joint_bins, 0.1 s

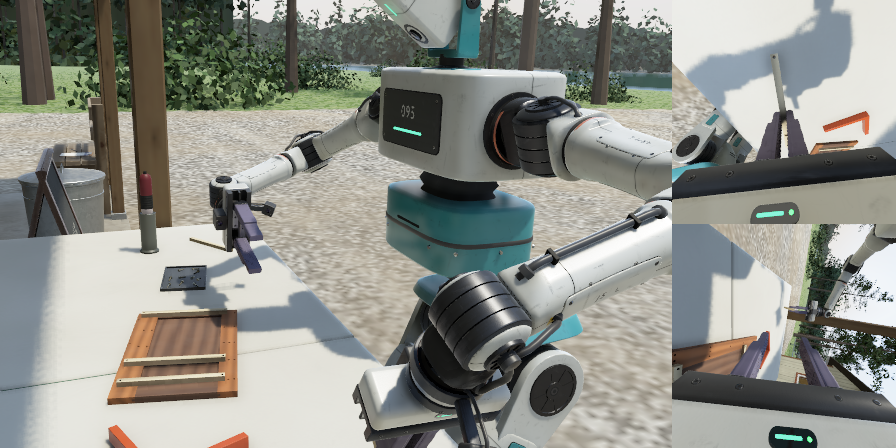R joints 30 62 -50 104 144 -55 -2, 392 -102 912, 0 98 -21, 1 21 98, 56. L joints 71 85 -85 83 122 -78 78, 386 440 843, 0 -53 -85, 100 -4 3, 10. Torso joints 328. Base. Camera 656 948 1257, -36 -90 -26, -93 37 2

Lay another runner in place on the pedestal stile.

120 116 134 121 130 124 121 111 125 128 128 135 137 134 115 0 128 128 128 128
